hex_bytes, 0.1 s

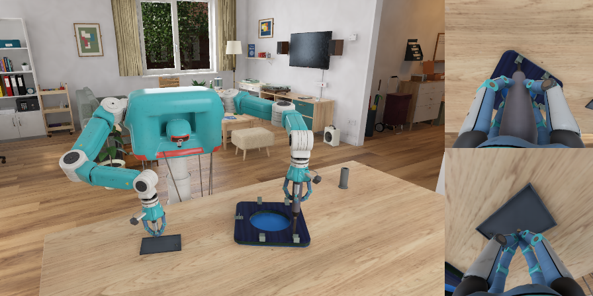R -253 654 969, 9 100 3, -26 -1 97, 0, tips 0 -4 123, 5 0 123, 0 6 123, -6 0 123. L 254 513 963, -1 100 1, -30 1 -95, 22, tips 0 17 122, 18 0 122, 0 -18 122, -17 0 122. Base. Camera 703, -1 32 95, 100 2 0

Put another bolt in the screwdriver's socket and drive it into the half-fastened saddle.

7A38028137F17B8A2EFFF8008008008008008008008008008008008007F880780B800800800F25800800800800800800800800800800800800800800800
